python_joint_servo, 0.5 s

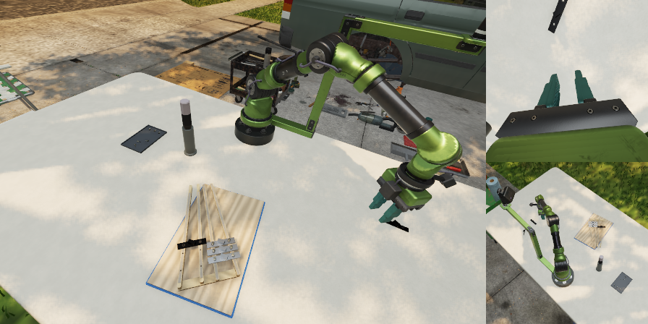R joints -55 48 16 66 -36 80 98, 244 483 95, 1 -1 -100, 76 64 0, 32. Camera 721 275 562, -66 -29 -69, -47 88 8
arm.servo_j([-0.953, 0.830, 0.280, 1.158, -0.628, 1.402, 1.703])
arm.gripper.move(0.032)

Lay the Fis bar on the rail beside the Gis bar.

arm.servo_j([-1.028, 1.088, 0.529, 0.843, -0.940, 1.551, 1.545])
